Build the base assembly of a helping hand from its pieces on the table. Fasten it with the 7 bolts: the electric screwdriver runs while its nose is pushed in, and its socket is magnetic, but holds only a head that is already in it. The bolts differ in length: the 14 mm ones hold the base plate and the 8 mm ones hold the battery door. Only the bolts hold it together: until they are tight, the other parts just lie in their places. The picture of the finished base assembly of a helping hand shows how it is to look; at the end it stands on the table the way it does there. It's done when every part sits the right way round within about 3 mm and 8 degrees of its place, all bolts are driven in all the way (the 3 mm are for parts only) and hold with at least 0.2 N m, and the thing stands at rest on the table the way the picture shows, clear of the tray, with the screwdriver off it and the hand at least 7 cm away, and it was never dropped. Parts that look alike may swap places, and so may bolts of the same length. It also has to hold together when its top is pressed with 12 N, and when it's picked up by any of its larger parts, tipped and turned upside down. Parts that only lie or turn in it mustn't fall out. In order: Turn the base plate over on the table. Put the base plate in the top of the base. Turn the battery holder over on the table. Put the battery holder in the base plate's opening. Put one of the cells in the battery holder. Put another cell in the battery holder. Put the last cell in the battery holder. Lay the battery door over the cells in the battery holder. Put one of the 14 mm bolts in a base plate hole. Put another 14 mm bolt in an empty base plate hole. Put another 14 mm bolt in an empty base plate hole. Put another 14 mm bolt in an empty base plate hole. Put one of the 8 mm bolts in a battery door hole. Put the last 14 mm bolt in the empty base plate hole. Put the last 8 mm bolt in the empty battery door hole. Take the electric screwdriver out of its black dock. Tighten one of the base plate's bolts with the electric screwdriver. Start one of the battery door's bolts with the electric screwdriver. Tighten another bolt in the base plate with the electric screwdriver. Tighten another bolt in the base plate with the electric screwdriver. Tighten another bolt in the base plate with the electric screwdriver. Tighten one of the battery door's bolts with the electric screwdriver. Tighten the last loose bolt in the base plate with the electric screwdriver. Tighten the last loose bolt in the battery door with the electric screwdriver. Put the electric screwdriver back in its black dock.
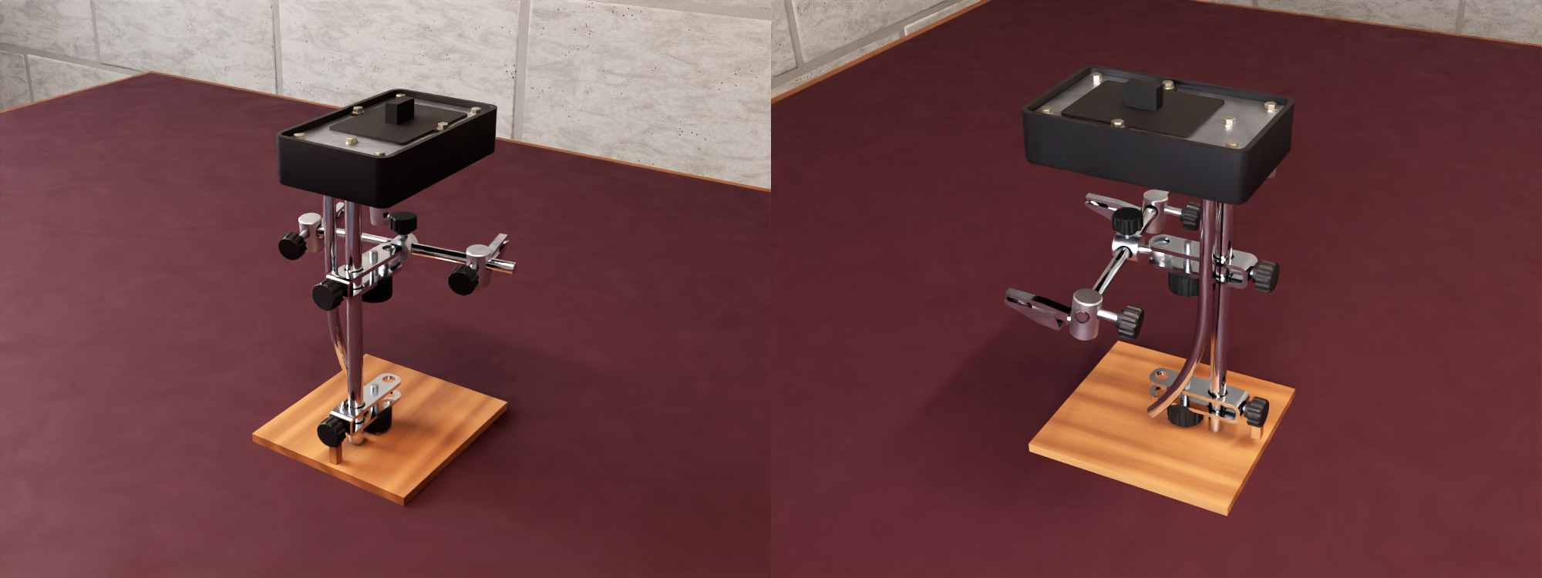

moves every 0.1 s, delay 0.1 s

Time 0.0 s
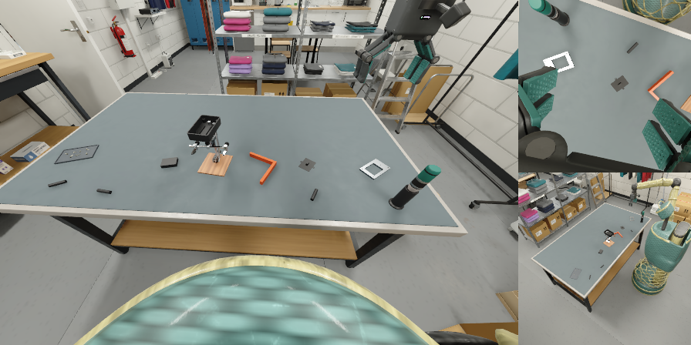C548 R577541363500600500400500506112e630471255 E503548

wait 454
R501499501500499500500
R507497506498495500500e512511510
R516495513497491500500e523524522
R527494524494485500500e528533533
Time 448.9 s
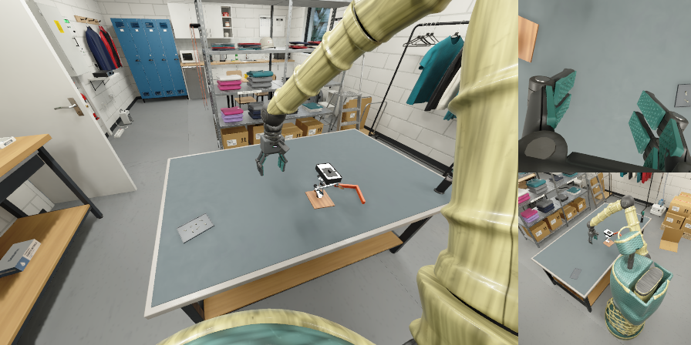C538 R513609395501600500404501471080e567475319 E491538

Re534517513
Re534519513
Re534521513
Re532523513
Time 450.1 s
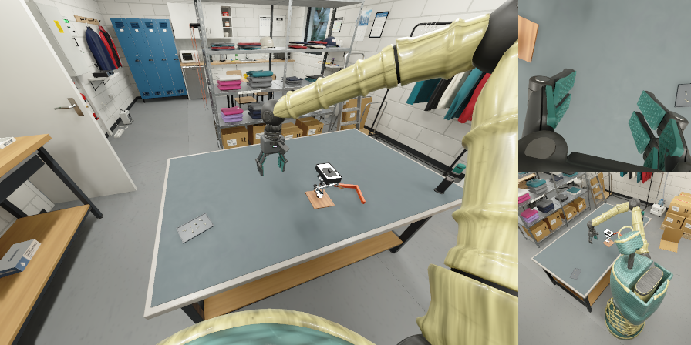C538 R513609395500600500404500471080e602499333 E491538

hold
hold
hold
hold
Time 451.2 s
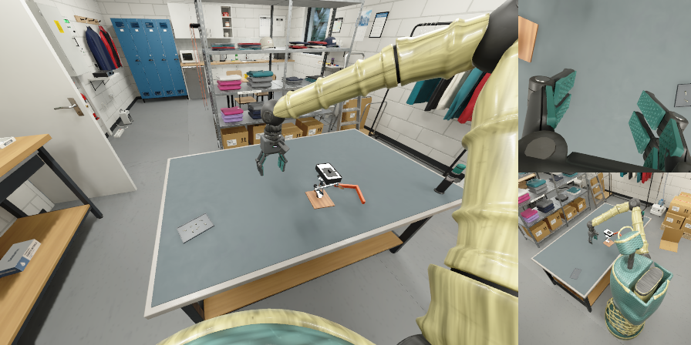C538 R513609395500600500404500471082e601499333 E491538

R477516493499493500500
R468523490498492499484e475509518
R463526488498490499500
R463527489498489499495
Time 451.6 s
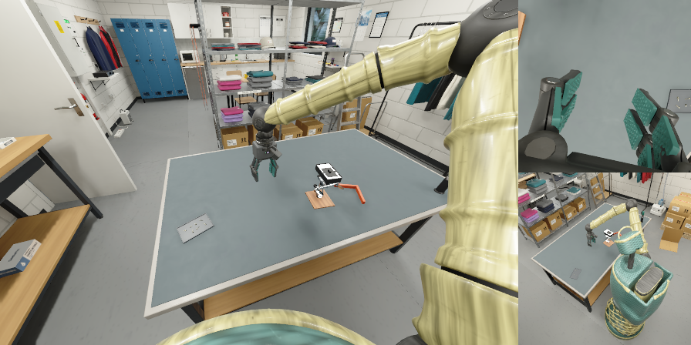C538 R504615392501600498407500462066e594502338 E491538

R461527489498489499500e465514522
R459528488497489499496
R459529487497489499500
R460528487498489499495e462518518
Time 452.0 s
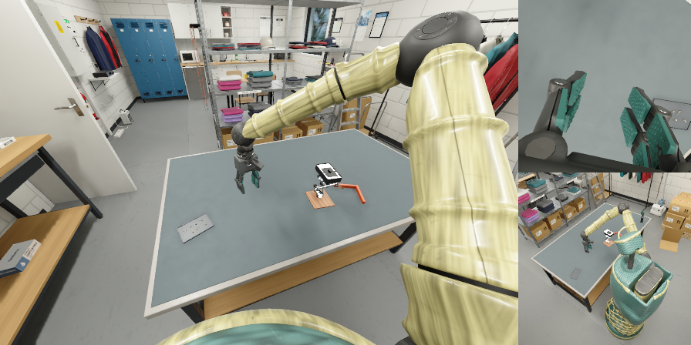C538 R487628387504600494415500447056e578508348 E491538

R461529487498489499500
R461531487498489499495
R460531488498489499500e459522514
R459528488499489499495
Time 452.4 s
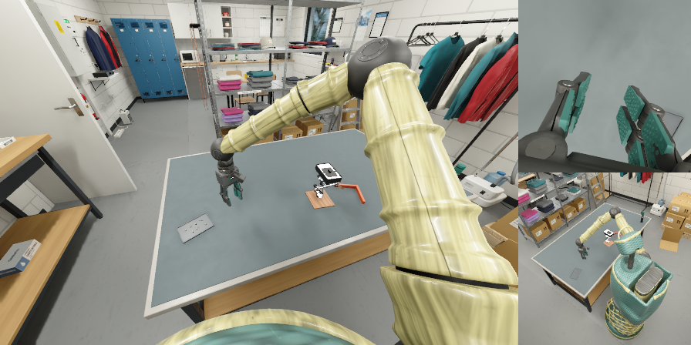C538 R469641382508599492425500434044e559516355 E491538

R460525489499489499500e458523510
R459525490499489498496
R461527490499490498500e459526506
R466528490499491499500
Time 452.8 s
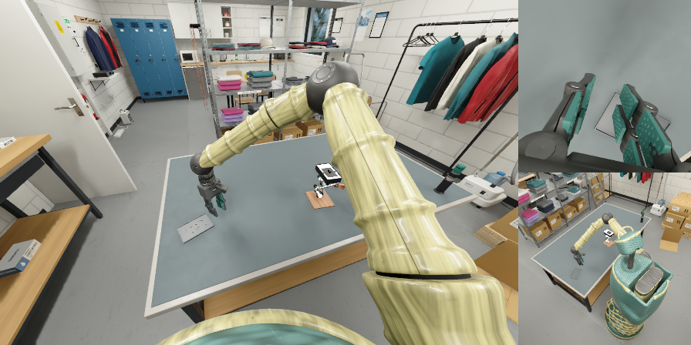C538 R451653377512599491438500422033e540527360 E491538

R478526493499493499500
R491522497
R498514499
R500505500
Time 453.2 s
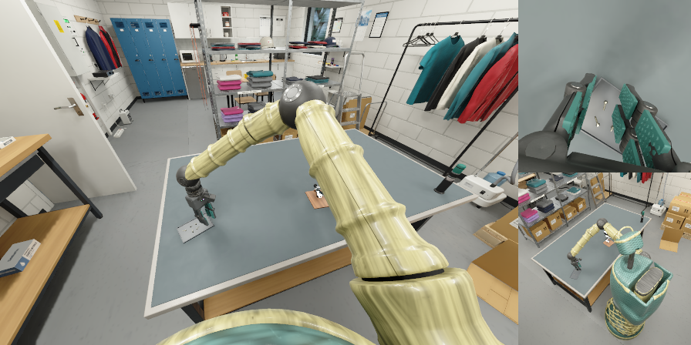C538 R441664374515598490446500416034e527536362 E491538

hold
hold
hold
hold
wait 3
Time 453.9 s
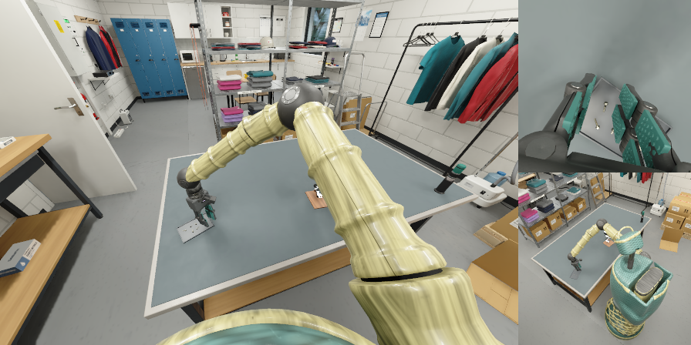C538 R441666374515598491446500416034e527537362 E491538

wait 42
R500503498500499500478
R500507496500497500500
R500511494500497501500
R500511495500497501500
R500510497500498500500
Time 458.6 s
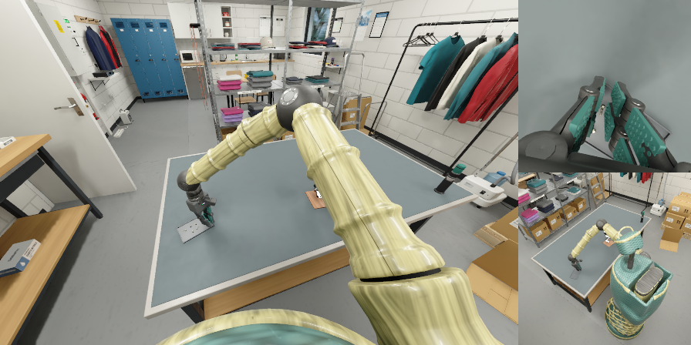C538 R441669373514599491448500414012e526538362 E491538

R500508498
R500505499
hold
hold
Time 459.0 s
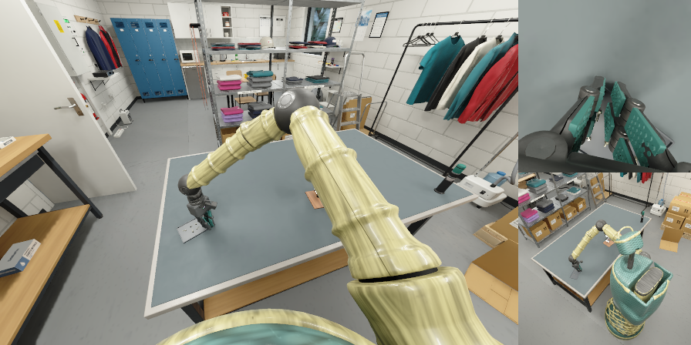C538 R441672372515599491450500413012e525540362 E491538

hold
hold
Re477477486
hold
hold
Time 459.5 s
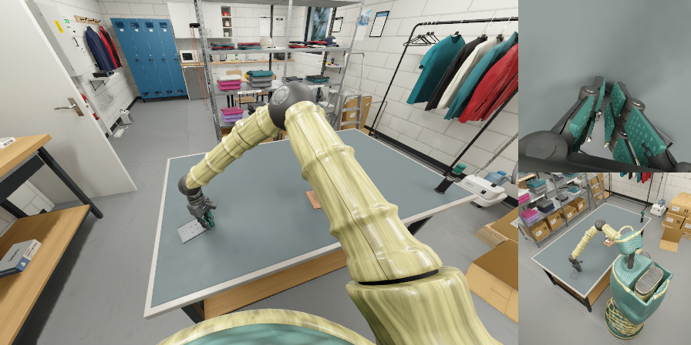C538 R441673372514599491450500413012e521536360 E491538

hold
hold
R500500500
hold
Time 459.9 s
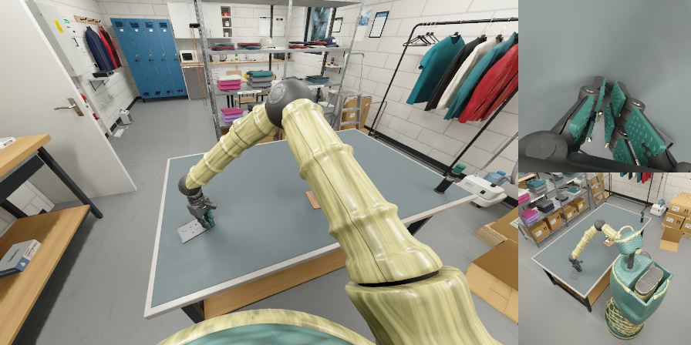C538 R441673372515599491450500413012e519534359 E491538

hold
hold
hold
hold
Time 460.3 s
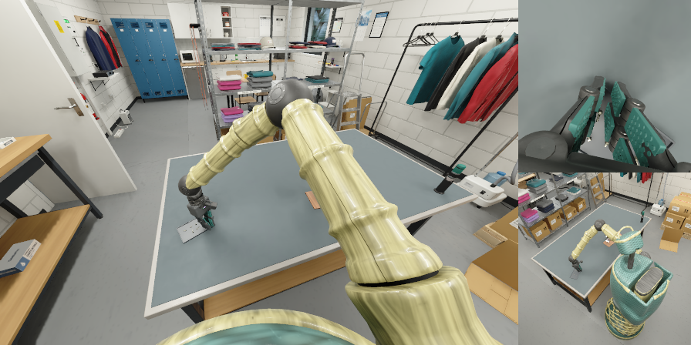C538 R441673372515599491450500413012e519534359 E491538

hold
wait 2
R500500500500500500494
R500500500500500500494
R500500500500500500491
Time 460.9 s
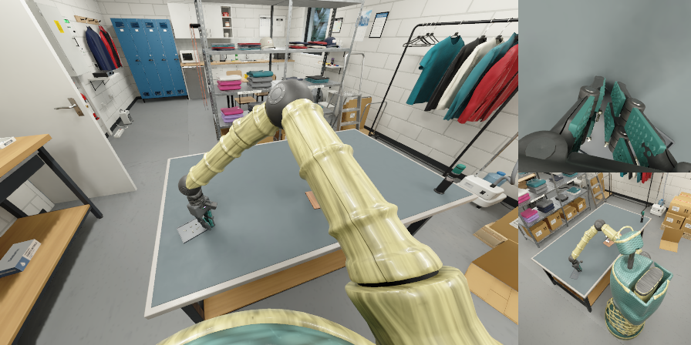C538 R441673372515599491450500413009e519534359 E491538

hold
hold
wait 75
R500496500
R500487499500500499500
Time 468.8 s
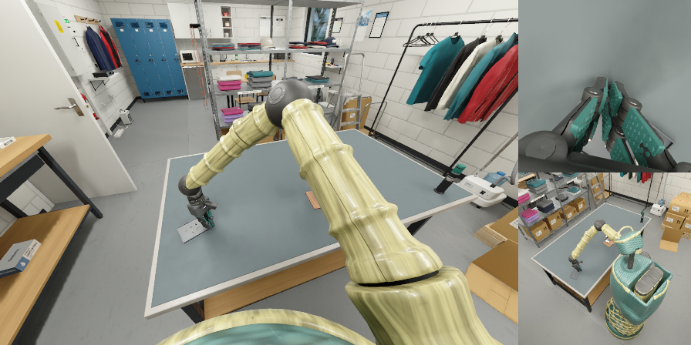C538 R441673372515599491450500413006e519534359 E491538

R507477501499498497500
R520470505497495495500
R532468509495493492500e523486499
R541470511494492489500
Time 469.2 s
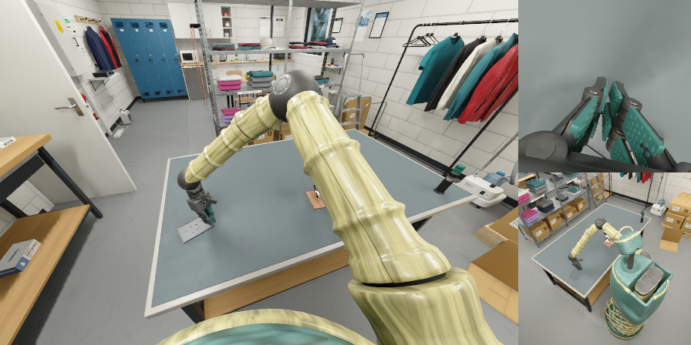C538 R447662373520597490454500411006e526527358 E491538

R545471513494490487500e518487498
R545471513495490486500
R545472513496490486500e511485495
R544473512496489486500
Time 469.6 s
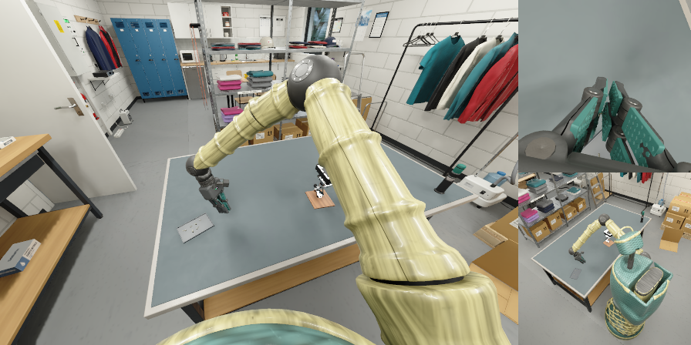C538 R466649379539591487467500405006e533520356 E491538

R544474511496489486500
R544475510497490485500e505485492
R543475510498490485500
R543477510498490485500
